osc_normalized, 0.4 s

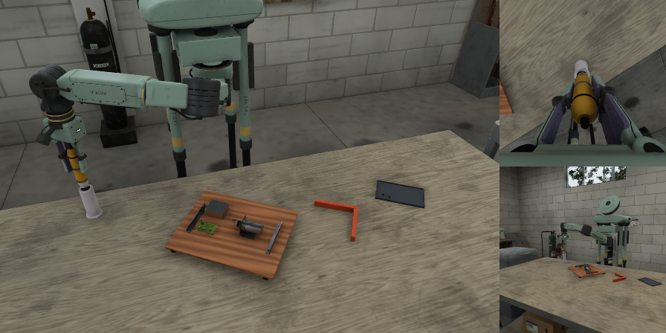R 444 -442 188, -2 -2 -100, -59 -80 3, 29. Base. Camera 1392 -207 779, -78 22 -58, 28 96 -1

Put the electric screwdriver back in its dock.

[-0.003, 0.002, -0.095, 0.000, 0.000, 0.000, 0.98, 0.000, 0.000, 0.000]
